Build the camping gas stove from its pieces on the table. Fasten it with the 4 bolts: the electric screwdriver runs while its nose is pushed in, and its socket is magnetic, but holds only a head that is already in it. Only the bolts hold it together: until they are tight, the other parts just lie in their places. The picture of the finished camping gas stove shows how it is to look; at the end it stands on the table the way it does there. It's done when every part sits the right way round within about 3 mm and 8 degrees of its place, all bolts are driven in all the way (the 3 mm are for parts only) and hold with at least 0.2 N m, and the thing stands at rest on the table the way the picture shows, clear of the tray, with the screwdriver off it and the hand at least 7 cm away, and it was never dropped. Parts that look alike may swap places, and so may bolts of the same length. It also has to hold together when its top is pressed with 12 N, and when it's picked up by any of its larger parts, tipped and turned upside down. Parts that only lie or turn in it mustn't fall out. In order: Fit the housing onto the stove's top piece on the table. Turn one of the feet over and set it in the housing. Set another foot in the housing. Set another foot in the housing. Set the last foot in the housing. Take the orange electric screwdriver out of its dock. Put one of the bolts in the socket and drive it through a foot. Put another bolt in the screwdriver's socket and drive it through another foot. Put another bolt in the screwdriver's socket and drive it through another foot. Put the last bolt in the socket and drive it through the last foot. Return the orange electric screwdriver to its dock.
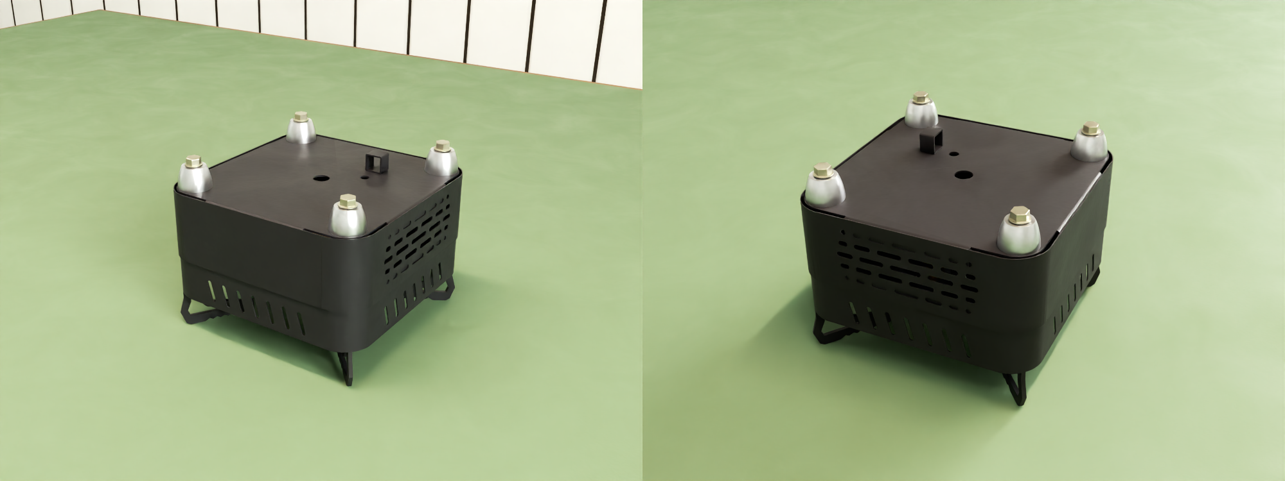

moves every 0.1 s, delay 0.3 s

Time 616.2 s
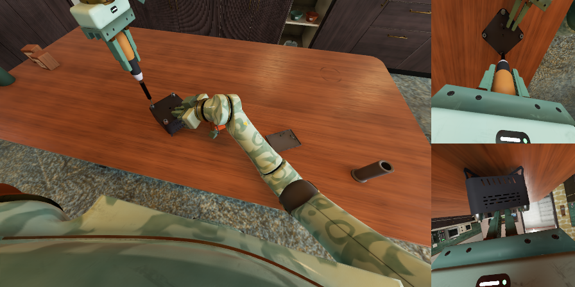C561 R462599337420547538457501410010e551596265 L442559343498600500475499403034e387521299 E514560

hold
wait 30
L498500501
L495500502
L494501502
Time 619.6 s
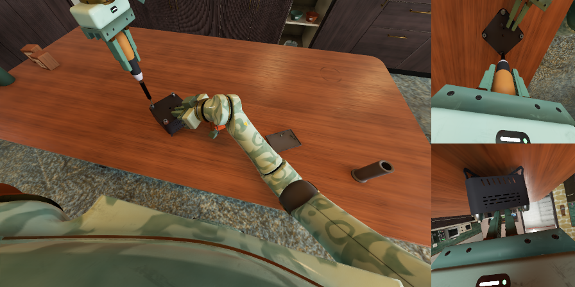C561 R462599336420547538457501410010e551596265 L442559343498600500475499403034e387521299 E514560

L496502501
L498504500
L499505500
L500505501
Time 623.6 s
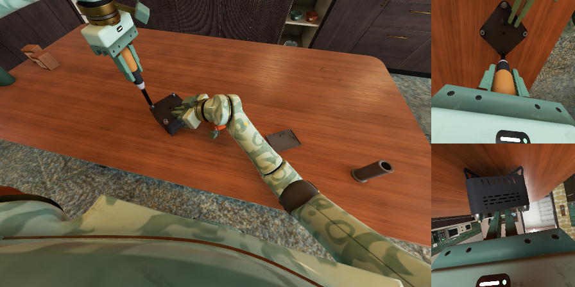C561 R462599337420547538457501410010e551596265 L439567344498600500475500403034e385526298 E514560

hold
hold
L499505501
hold
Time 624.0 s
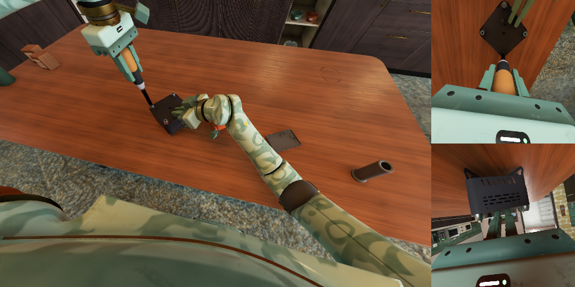C561 R462599337420547538457501410010e551596265 L439567344498600500475500403034e385526298 E514560

hold
L500505500
hold
hold
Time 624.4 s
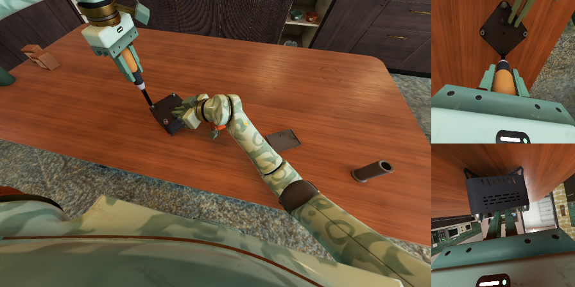C561 R462599337420547538457501410010e551596265 L439567344498600500475500403034e385526298 E514560

L499505501
hold
hold
L500505500
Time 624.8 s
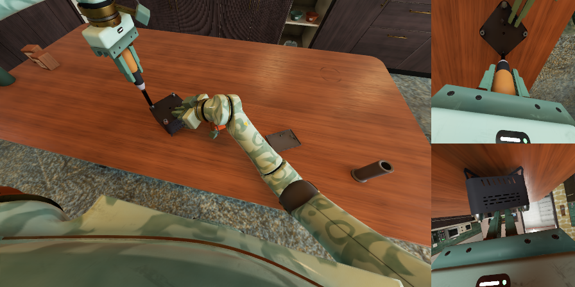C561 R462599337420547538457501410010e551596265 L439568344498600500475500403034e385526298 E514560

hold
hold
L499505501
hold
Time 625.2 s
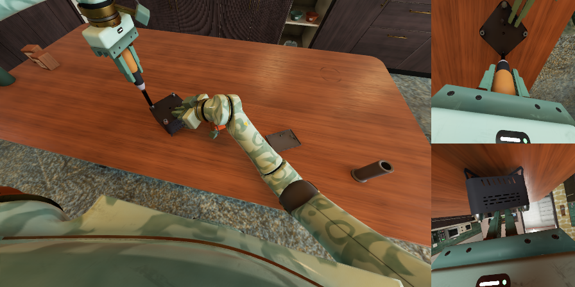C561 R462599337420547538457501410010e551596265 L439568344498600500475500403034e385526298 E514560

hold
L500505500
L500506500
hold
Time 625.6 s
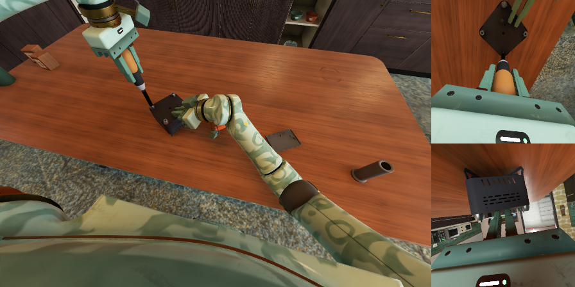C561 R462599337420547538457501410010e551596265 L439568344498600500475500403034e385527298 E514560

hold
hold
hold
hold
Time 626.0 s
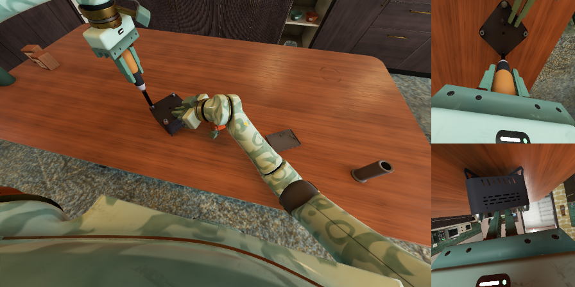C561 R462599337420547539457501410010e551596265 L439568344498600500475500403034e385527298 E514560

hold
hold
L499506500
hold
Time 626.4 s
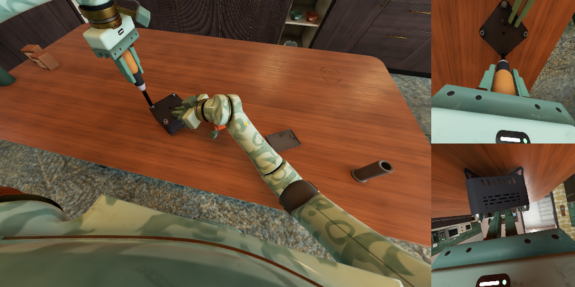C561 R462599337420547538457501410010e551596265 L439568344498600500476500403034e385527298 E514560

hold
hold
hold
hold
